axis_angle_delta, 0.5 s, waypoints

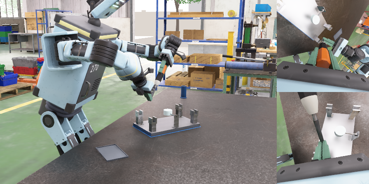R 409 -35 160, 22 59 -78, 94 -34 0, 2. L 447 73 282, -21 -61 -77, -7 -77 63, 30. Base. Camera 789 -1570 558, -27 94 -22, 96 28 0

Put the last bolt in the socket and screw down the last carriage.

right position: 0.0 -0.1 0.1; rotation: -0.40 -0.82 0.40 0.1; gripper: 1.5
left position: 0.1 0.1 0.2; rotation: 0.61 0.05 -0.79 0.2; gripper: 0.0
base: 0.0 0.0 0.0
